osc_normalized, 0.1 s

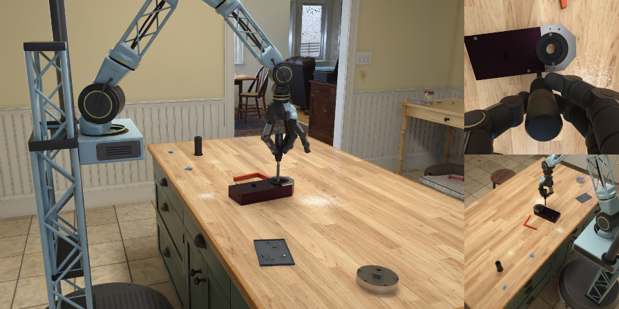R 672 -126 959, 4 3 -100, 100 -5 3, 17, tips 0 -23 175, 30 12 177, 0 18 178, -30 95 176. Camera -14 -1526 1362, 32 91 -26, 94 -33 0

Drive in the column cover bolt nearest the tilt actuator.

[-0.040, -0.014, -0.001, 0.000, 0.000, 0.000, 0.97, 0.000, 0.000, 0.000, 0.000, 0.000, 0.000, 0.000, 0.000, 0.000, 0.000, 0.000, 0.000]
